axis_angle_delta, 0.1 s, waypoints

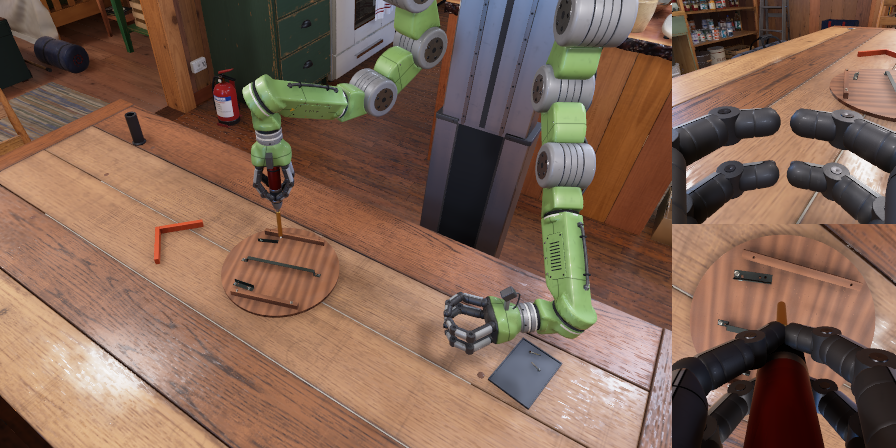R 441 -327 964, 2 3 -100, -57 82 2, 0, tips 20 -5 145, 18 7 145, -18 8 145, -18 -11 146. L 524 171 898, 56 -82 -11, -83 -56 -5, 5, tips 19 11 130, 18 -10 131, -18 -10 130, -18 10 131. Base. Camera 1129 320 1710, -61 -41 -68, -56 83 0

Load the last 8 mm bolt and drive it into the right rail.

right position: -0.7 -3.0 -1.3; rotation: -0.13 -0.12 0.98 4.1; thumb: -0.2 0.8 -0.4; index: 0.0 -1.3 -0.6; middle: 0.0 -1.3 -0.7; ring: 0.0 1.4 -0.7
left position: 0.0 1.6 0.4; rotation: -0.77 0.63 0.05 0.5; gripper: 0.5; thumb: 0.0 -0.1 0.0; index: 0.0 0.0 -0.1; middle: 0.0 0.1 0.0; ring: 0.0 -0.1 0.0
base: 0.0 0.0 0.0
